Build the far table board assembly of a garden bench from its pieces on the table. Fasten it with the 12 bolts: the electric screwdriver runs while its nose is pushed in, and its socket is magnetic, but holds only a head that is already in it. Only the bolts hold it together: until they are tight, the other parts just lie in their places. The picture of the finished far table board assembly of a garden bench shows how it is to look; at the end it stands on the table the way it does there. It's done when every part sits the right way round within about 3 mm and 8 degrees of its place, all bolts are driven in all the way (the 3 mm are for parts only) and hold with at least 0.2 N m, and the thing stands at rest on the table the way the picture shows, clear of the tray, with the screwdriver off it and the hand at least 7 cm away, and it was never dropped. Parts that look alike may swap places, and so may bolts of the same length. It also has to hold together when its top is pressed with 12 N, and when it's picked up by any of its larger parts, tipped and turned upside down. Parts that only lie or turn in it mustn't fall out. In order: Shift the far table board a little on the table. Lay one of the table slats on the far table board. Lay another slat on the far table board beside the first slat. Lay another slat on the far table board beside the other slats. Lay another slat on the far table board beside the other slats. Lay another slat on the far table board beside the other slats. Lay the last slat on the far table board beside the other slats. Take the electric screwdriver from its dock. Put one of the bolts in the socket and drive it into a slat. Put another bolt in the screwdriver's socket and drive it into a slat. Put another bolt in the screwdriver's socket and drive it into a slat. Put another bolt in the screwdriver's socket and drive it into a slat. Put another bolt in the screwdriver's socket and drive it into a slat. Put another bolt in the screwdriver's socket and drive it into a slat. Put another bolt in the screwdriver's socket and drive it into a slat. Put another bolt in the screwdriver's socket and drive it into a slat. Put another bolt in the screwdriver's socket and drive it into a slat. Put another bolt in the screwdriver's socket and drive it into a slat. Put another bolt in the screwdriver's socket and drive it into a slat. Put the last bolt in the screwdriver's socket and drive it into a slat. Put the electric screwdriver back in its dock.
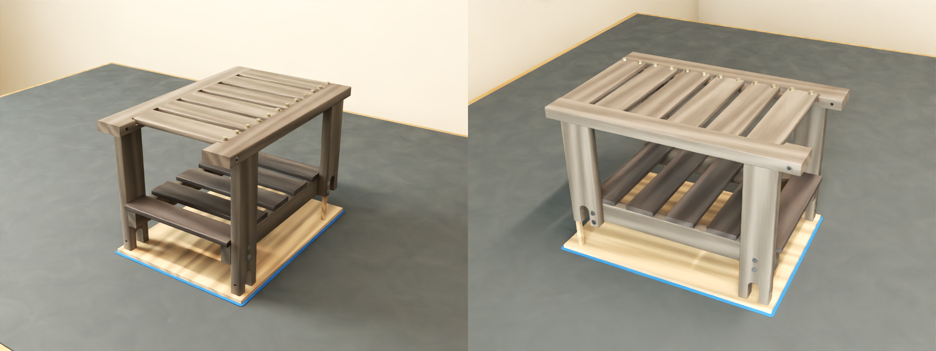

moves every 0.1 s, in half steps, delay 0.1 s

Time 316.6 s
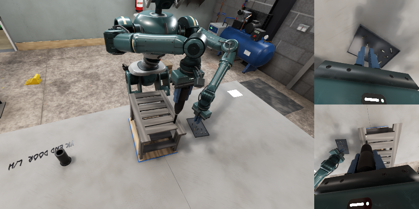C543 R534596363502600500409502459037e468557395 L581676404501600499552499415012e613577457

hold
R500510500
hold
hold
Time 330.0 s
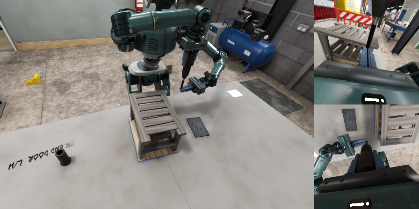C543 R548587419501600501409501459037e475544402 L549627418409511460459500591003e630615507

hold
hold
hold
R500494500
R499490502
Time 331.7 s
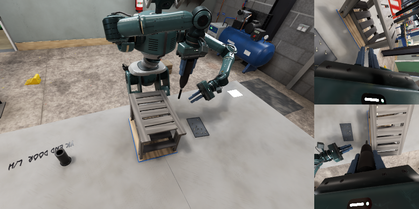C543 R541585391501600501409502459037e468547399 L565640413422551464438434541012e636598500

R476508412 L514538469570452490500
R477512415 L516538470568448489500
R479512425 L515540472565444487500
R485514450 L515540472559440485500
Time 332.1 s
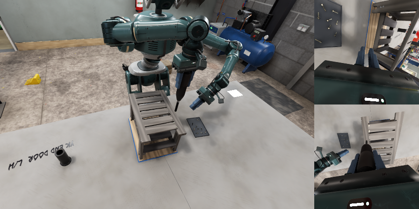C543 R535587372501600501409502459037e467550397 L567648406439574472429433479012e634587485

R493514473 L515538472556436483500
R498508490 L516536474552434482500
R498502499 L517534472547430479500
R499500502 L518534471541428477500
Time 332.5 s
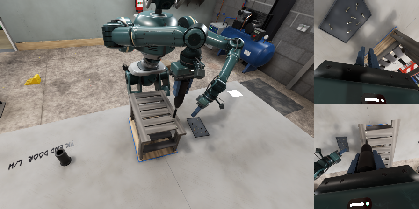C543 R534590366501600501409502459037e467553397 L569656399462590481447462425012e625578470

L517536472537426475500e432474432
L515536472534424473500
L515536472526426472500
L515542472519436473500e434530453
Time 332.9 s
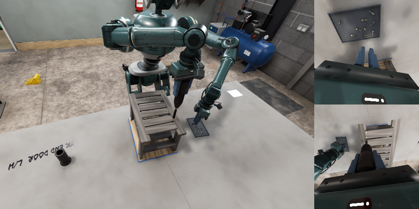C543 R534591366501600501409501459037e467553397 L572663391487599493494492401012e611573456

Re499496502 L512548473513450480500
L507548479507474490500
L504540486
L502526496
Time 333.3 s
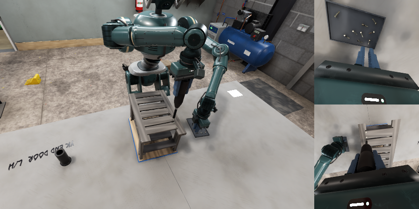C543 R534591366501600501409502459037e467552397 L575674385501600500523499403012e598581447

L501510498
hold
L500502500
hold
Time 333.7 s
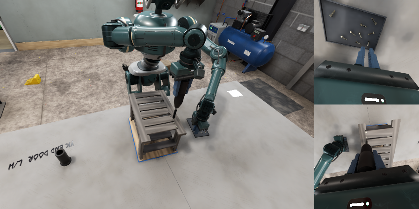C543 R534591366501600501409502459037e467552397 L575676385501600499523499403012e596584447

hold
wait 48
R496498498
R489498495
R482498492
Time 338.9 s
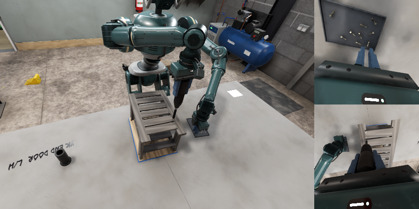C543 R533591366501600501409502459037e467552397 L575676385501600499523499403012e596584447

R475496491
R472496490
R473496488
R474496489
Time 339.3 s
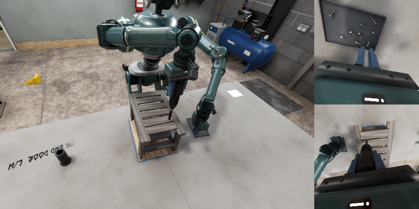C543 R527591364501600501409502459037e462553396 L575676385501600499523499403012e596584447

R476498489
R480500491
R488506497
R497508501
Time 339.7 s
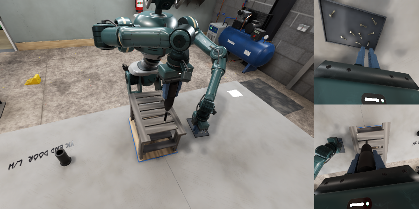C543 R523591361501600501409502459037e459553396 L575676385501600499523499403012e596584447

R502506501
R500504500
R499502502
R498498504
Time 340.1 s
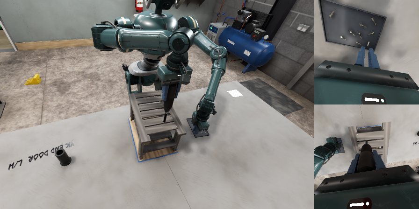C543 R523593362501600501409502459037e458554396 L575676385501600499523499403012e596584447

R498496505
R499496506
R499496506
R500496504
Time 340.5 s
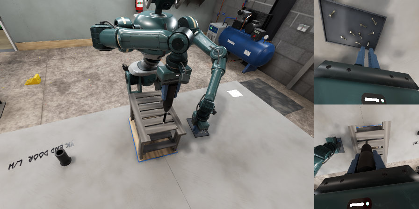C543 R522593363501600501409501459037e457554396 L575676385501600499523499403012e596584447

hold
hold
R500492500
R501488498
R501484498
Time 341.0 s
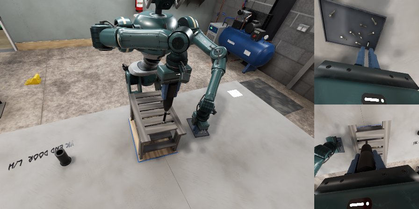C543 R522592363501600501409502459037e457554396 L575676385501600499523499403012e596584447

R504486502
R514492508
R524496511
R527498512
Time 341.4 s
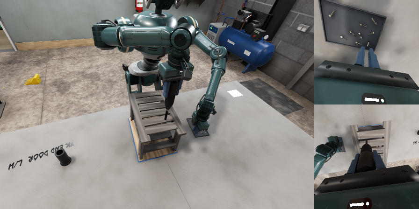C543 R524591364501600501409502459037e458553396 L575676385501600499523499403012e596584447

R526498511
R526498511
R526496511
R524498511
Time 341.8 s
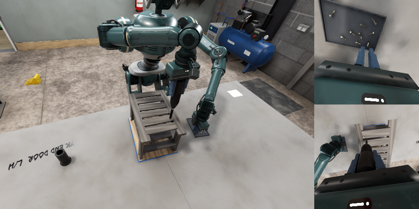C543 R530591366501600501409502459037e463553396 L575676385501600499523499403012e596584447

R516498509
hold
hold
R500496500
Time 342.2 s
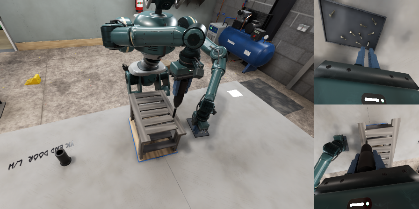C543 R533591367501600501409502459037e466553397 L575676385501600499523499403012e596584447

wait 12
R499498502
R497502507
R498504510
R499502506
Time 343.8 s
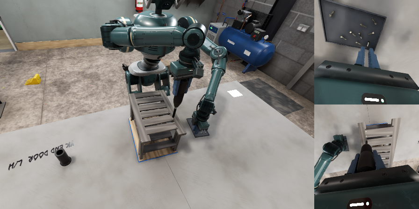C543 R533591368501600501409501459037e465553396 L575676385501600499523499403012e596584447

R499502502
R500502500
R500502500
R499502502
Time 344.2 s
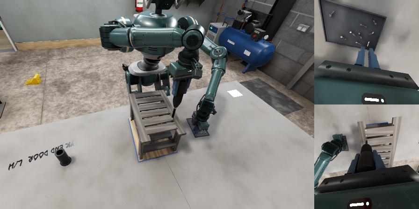C543 R533592369501600501409502459037e465554396 L575676385501600499523499403012e596584447

hold
R500498500
R500498500
hold
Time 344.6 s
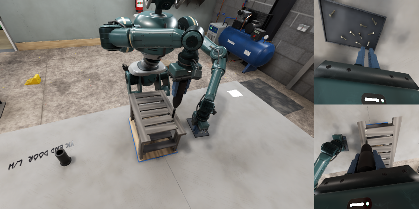C543 R533593369501600501409502459037e464554396 L575676385501600499523499403012e596584447

hold
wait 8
R500502500
R500506500
R500508500
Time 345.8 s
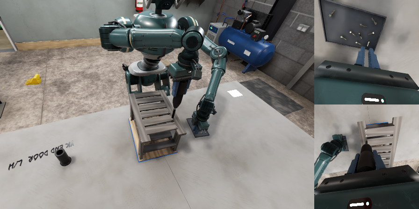C543 R533593369501600501409502459037e464554396 L575676385501600499523499403012e596584447

R500508500
R500512500
hold
hold
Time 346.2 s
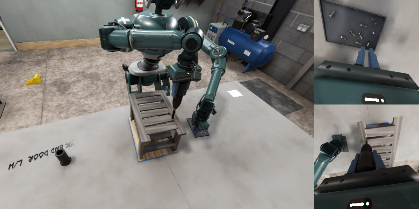C543 R533595369501600501409501459037e464555396 L575676385501600499523499403012e596584447

hold
hold
hold
Re498514495
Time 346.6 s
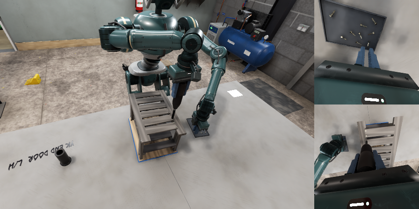C543 R533595369501600501409502459037e464555396 L575676385501600499523499403012e596584447

R501510498 Le505504502
hold
hold
hold
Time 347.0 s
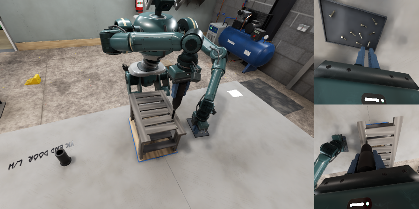C543 R533595369501600501409502459037e465558396 L575677385501600499522499403012e597585447

hold
hold
hold
hold
